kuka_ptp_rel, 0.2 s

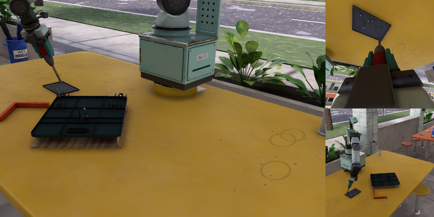R joints 34 56 -9 79 -11 61 -65, 366 -406 148, -39 -5 -92, 50 -85 -16, 35. Camera 1030 854 479, -69 -61 -39, -67 74 2

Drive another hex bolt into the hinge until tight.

PTP_REL {A1 -9.81, A2 7.53, A3 -4.12, A4 -6.56, A5 -6.15, A6 7.26, A7 6.74}
GRIP(25.4)
